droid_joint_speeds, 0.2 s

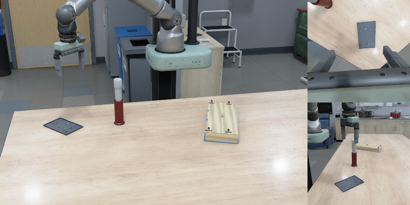R joints 66 52 29 63 -24 71 -80, 454 -515 256, 0 0 -100, 67 -74 0, 110. Torso joints 571. Base. Camera 2040 -473 771, -90 17 -39, 19 98 0

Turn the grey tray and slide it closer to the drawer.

[-0.01, 0.01, 0.00, -0.01, 0.00, 0.00, 0.00, 0.00, 0.000, 0.006, -0.185, -0.01]
